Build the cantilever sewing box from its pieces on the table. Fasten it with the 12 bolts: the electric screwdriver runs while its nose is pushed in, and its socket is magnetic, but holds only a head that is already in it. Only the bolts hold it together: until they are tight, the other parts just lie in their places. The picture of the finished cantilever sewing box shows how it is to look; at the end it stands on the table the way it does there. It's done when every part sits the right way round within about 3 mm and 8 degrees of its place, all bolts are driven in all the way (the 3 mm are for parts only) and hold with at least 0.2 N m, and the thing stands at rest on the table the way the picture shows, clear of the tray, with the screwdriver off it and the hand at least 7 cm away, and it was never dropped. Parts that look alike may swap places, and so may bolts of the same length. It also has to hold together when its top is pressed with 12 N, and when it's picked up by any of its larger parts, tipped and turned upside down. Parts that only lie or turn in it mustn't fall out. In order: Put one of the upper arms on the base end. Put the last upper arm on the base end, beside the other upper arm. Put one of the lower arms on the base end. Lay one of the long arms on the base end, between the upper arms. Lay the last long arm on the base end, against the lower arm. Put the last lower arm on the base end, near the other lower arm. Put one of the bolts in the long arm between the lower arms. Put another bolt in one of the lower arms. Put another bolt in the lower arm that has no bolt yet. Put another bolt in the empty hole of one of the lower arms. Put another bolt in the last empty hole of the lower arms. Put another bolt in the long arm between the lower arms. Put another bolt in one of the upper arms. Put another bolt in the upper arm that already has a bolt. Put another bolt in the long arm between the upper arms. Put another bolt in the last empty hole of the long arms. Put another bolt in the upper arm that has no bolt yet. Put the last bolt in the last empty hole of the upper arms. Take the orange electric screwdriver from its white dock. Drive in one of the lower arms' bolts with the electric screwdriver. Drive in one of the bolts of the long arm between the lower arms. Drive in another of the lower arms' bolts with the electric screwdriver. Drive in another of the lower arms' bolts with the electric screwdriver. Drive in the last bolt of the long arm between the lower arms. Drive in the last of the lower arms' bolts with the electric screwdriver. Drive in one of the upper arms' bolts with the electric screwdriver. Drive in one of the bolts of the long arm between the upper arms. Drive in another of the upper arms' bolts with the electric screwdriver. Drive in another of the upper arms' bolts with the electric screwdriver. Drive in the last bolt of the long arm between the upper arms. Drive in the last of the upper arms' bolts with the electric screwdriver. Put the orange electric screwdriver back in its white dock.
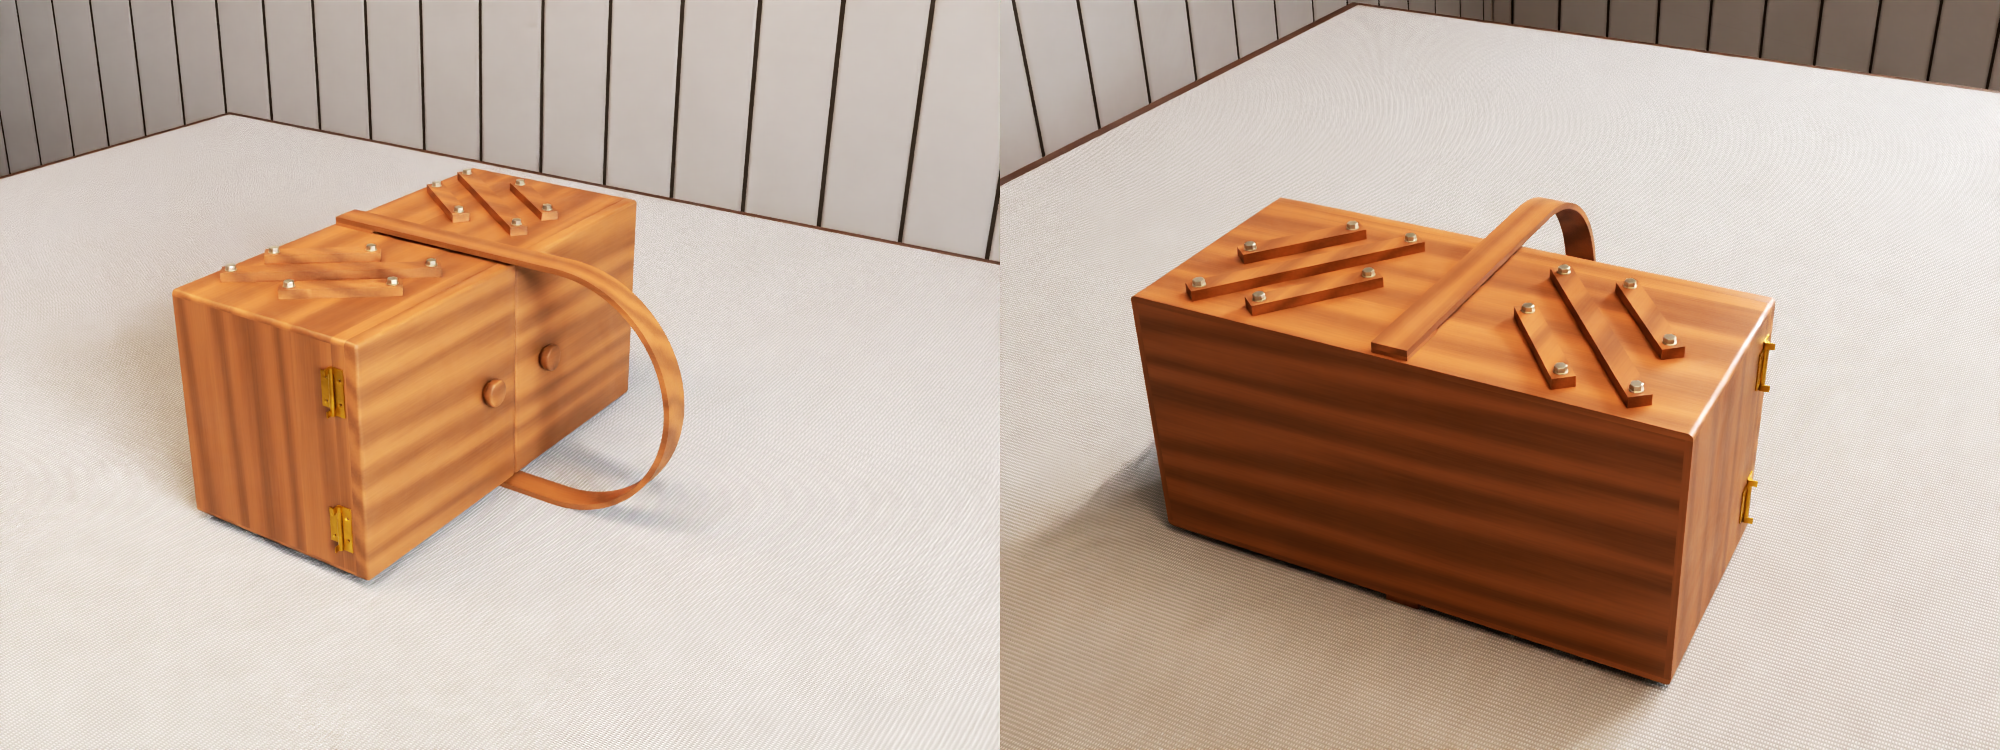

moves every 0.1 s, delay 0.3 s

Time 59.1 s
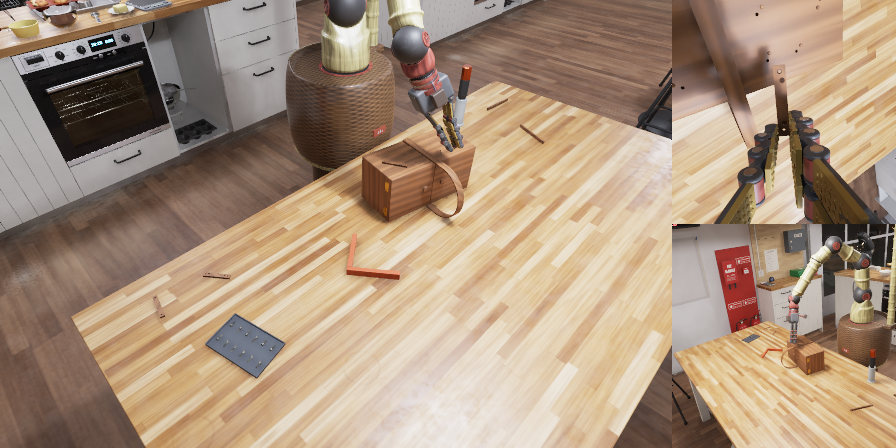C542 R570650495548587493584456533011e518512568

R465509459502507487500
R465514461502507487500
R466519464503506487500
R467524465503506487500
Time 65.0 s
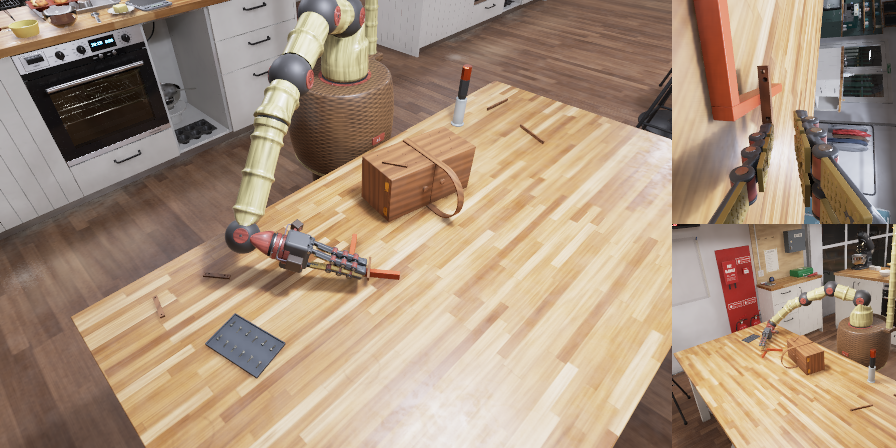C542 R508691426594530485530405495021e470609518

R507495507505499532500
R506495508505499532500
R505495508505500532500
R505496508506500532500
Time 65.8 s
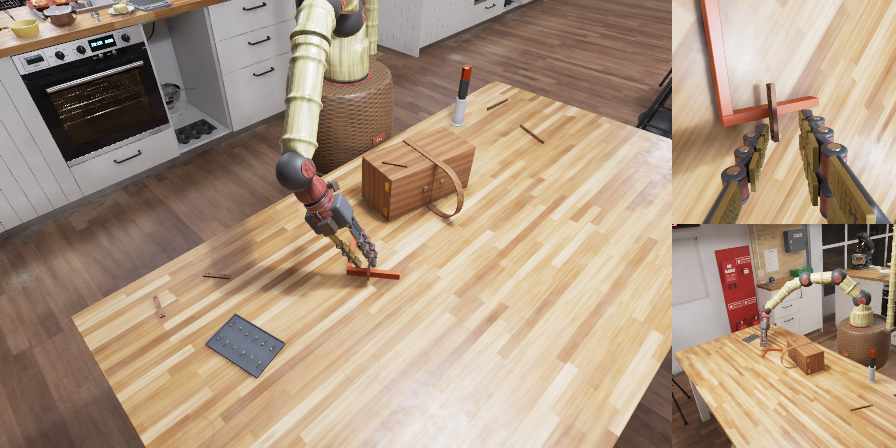C542 R512686431546588493587453486031e492567523

R501505504502500517500
R500509504502500510500
R500510503
R500506502
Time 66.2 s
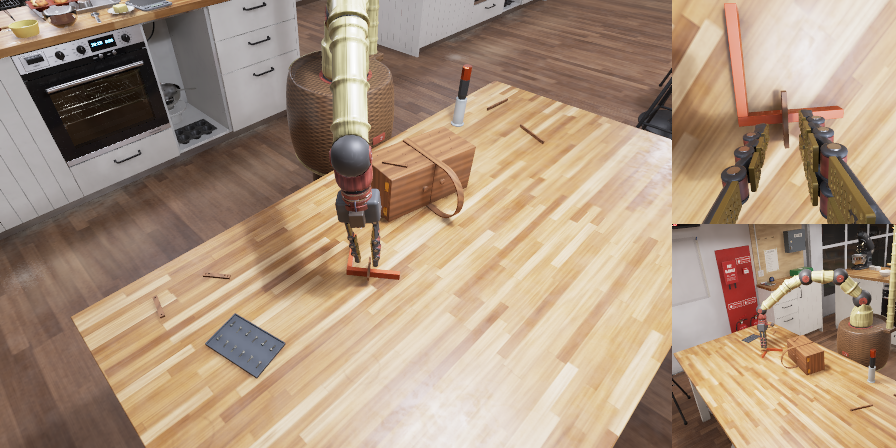C542 R514686433509600498598491485031e506561524

R500502502500500501500
hold
R501499502
hold
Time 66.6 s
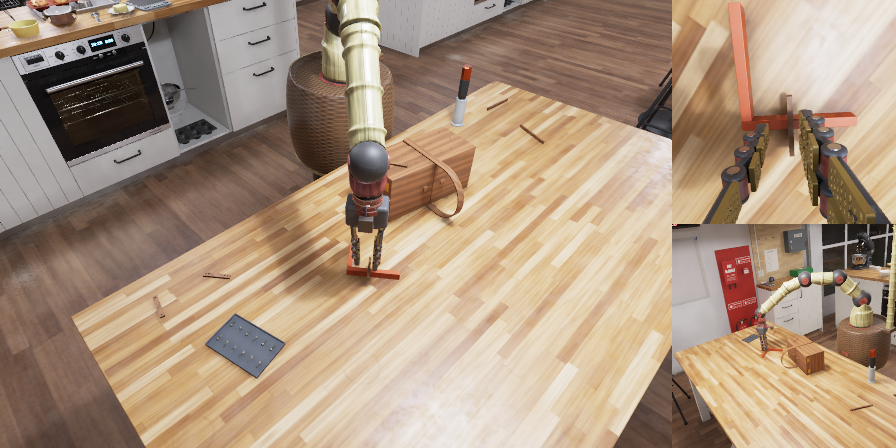C542 R514689433500600500599500485031e509564522

hold
R500498501
hold
hold
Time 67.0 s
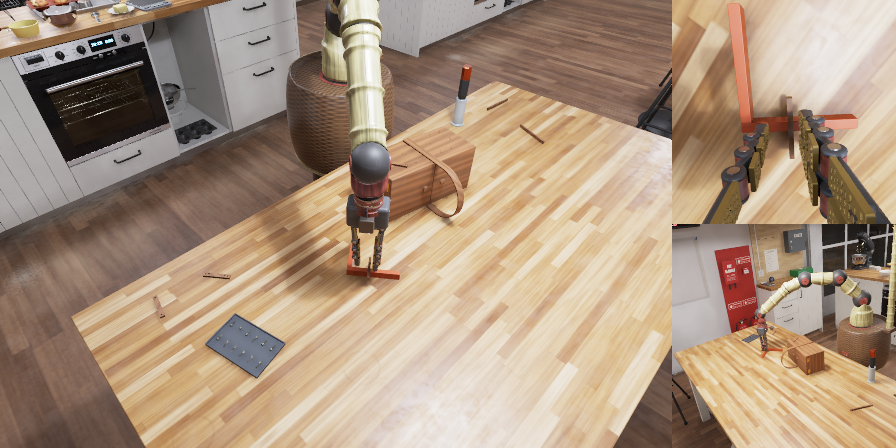C542 R514690434500600500599500485031e510564522

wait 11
R500500501
R500502501
R498504501500499500500
R495504501
R492502502
R491500503
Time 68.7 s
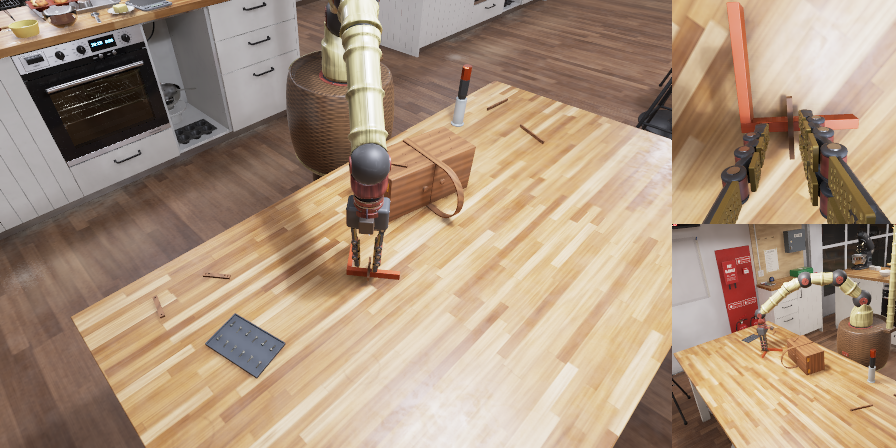C542 R514691434500600500599500485031e510565522

R493498503
R496498502
R501497501
R504497500
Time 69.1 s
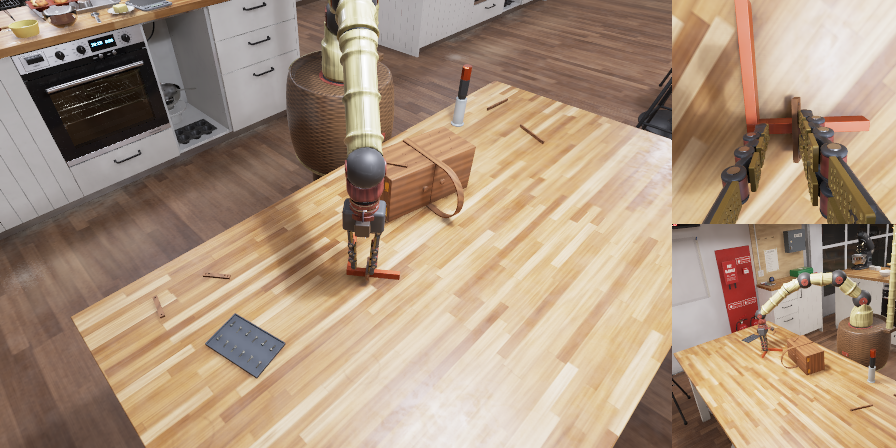C542 R511693434500600500599500486031e508565522

R506498500
R507499501
hold
hold
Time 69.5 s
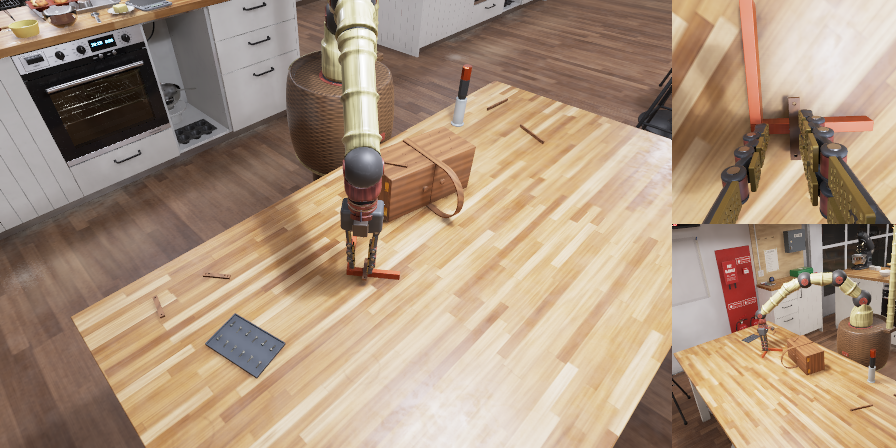C542 R512692434500600500599500486031e508565522

hold
hold
hold
hold
hold
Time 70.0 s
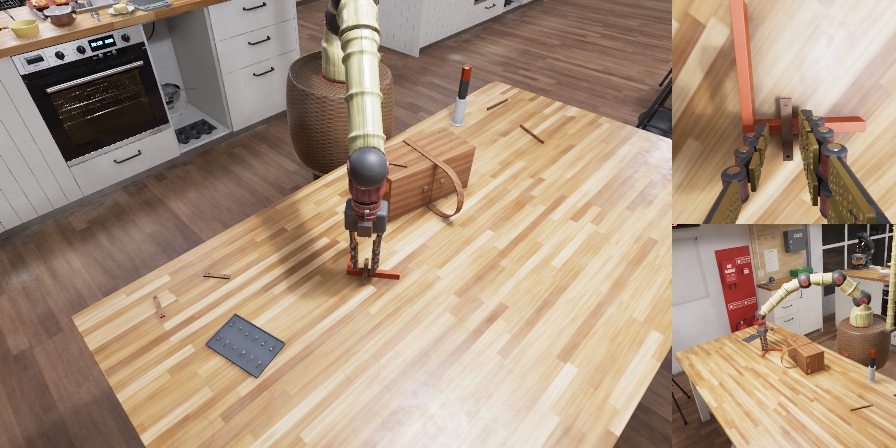C542 R513693434500600500599500486031e509566522

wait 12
R501499501
R502502501
R502503501
R502502501
R501500501
hold
R500500501
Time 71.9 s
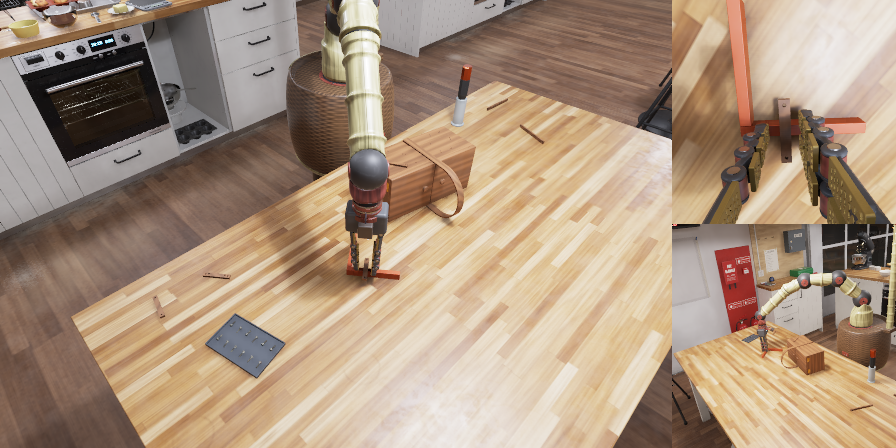C542 R514694434500600500599500486031e509567521

R500500501500500500470
R500498501
hold
hold
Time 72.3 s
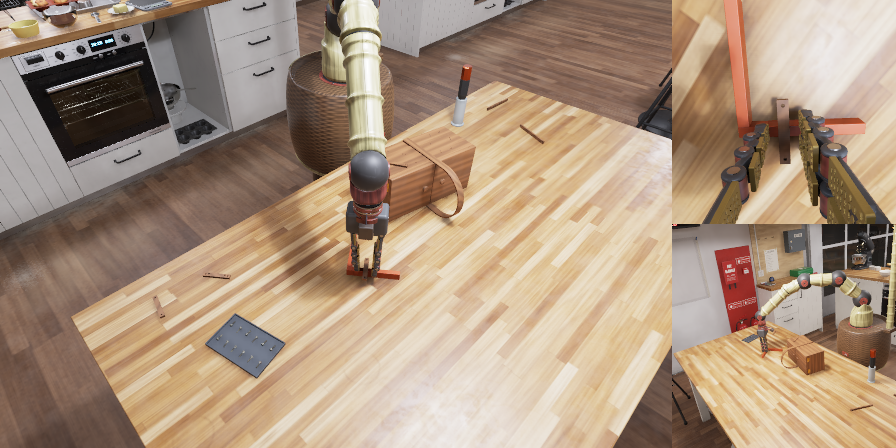C542 R514694433500600500599500486031e510567521

hold
hold
hold
hold
hold
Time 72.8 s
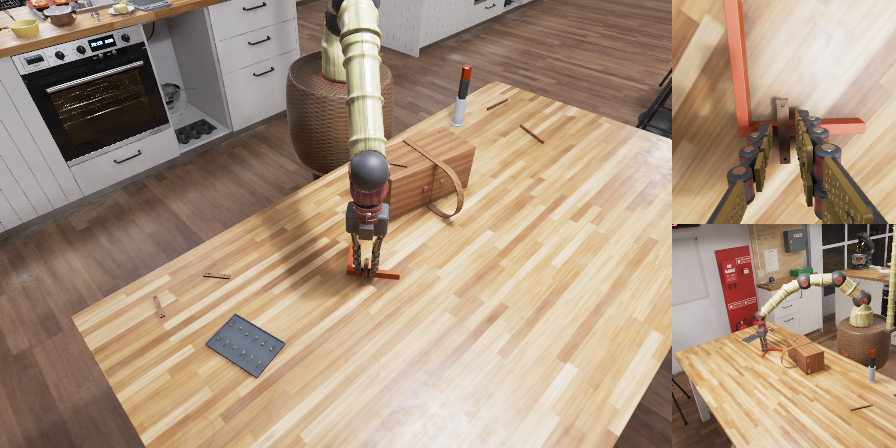C542 R514694433500600500599500486019e510567521

hold
hold
hold
hold
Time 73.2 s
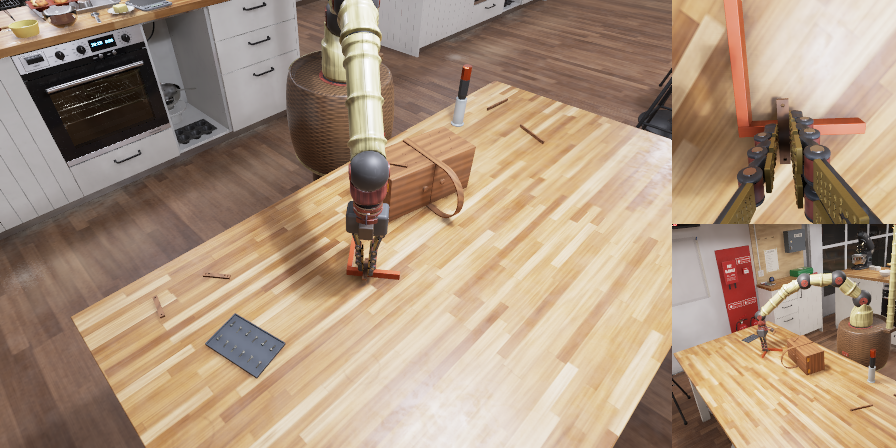C542 R514694433500600500599500486011e510567521

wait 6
R500495502
R500492502
R501485504500502500500
R502480508500504500500
R505473515500508500500
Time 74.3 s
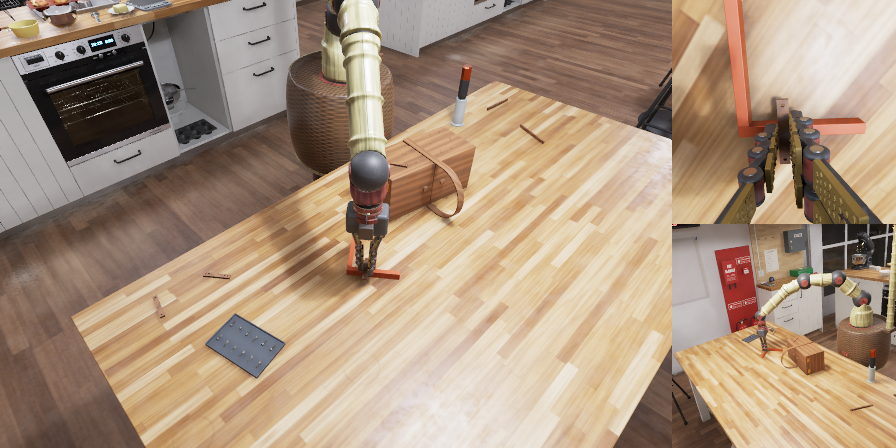C542 R514694433500600500599500486011e510567521

R507469523500513500500
R509464531500519500500
R510462538501523500500
R512462541501526500500
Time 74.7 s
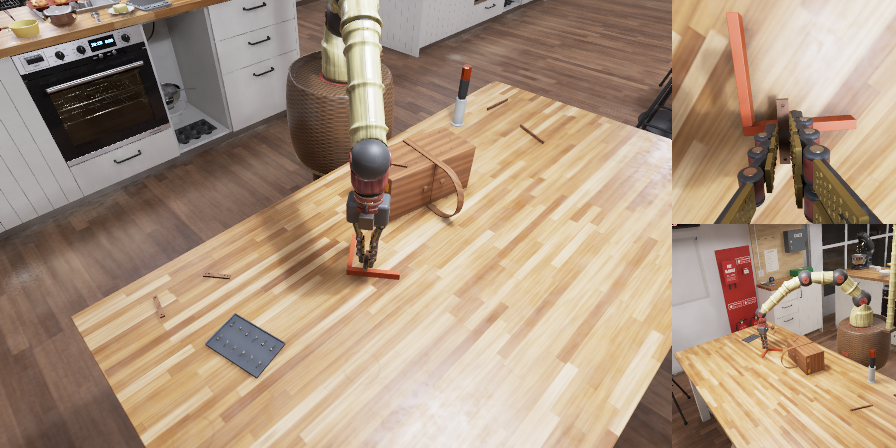C542 R515687436500600500598500480011e510560524

R514463542501527500500
R516462542501527500500
R516462542501526500500
R514465541501527500500
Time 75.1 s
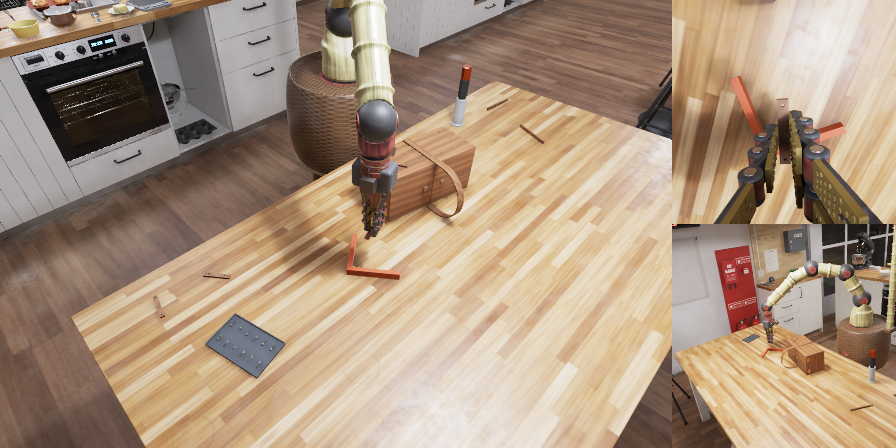C542 R519673450499600499588500452011e512544536

R512470543502528499500
R512478546502530499500
R514485550501532500500
R516491553501534500500
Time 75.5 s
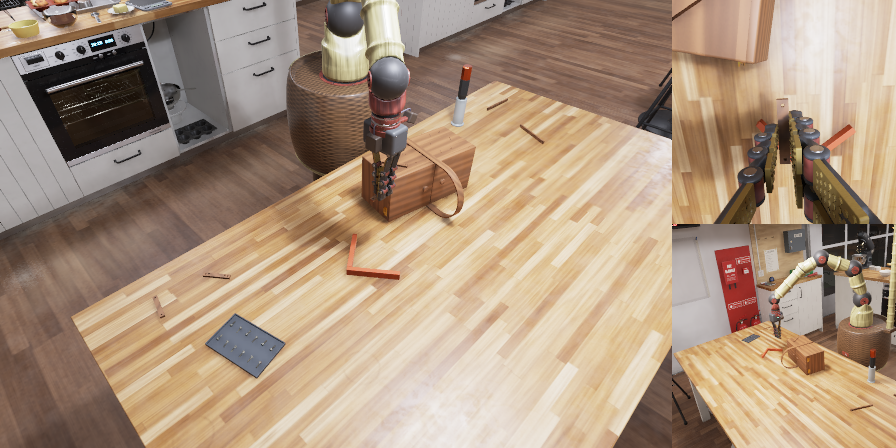C542 R525659467499600499564500423011e514529552

R517495554501534500500
R517498553501534499500
R515501553501533500500
R512504545501529500500
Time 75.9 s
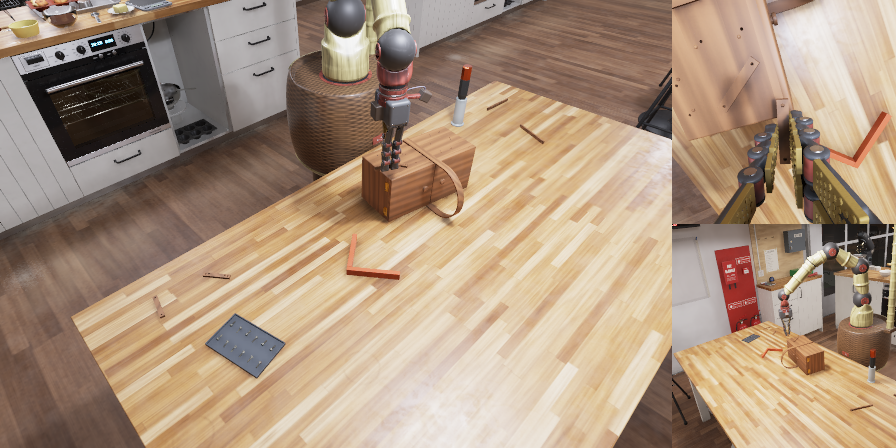C542 R531653486499600500525500403011e515520568

R508508536501523500500
R505510524501515499500
R502510515500509499500
R500508507
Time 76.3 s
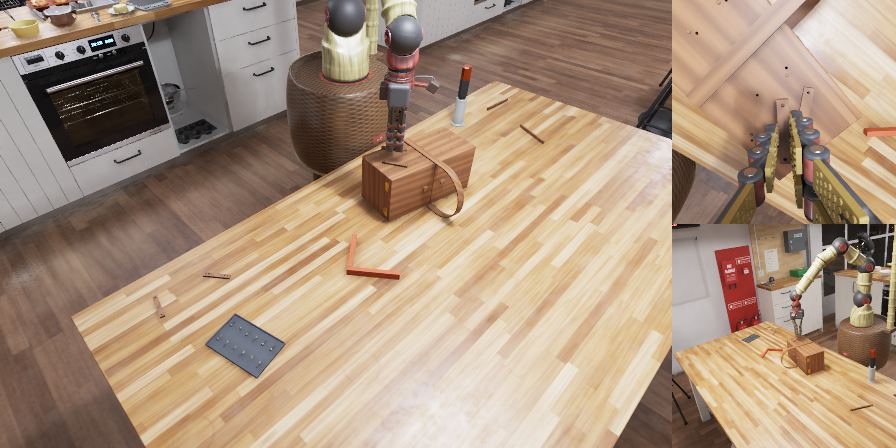C542 R537653507498600500480500402011e515514581

R500507503
hold
R500500500500500500500
hold
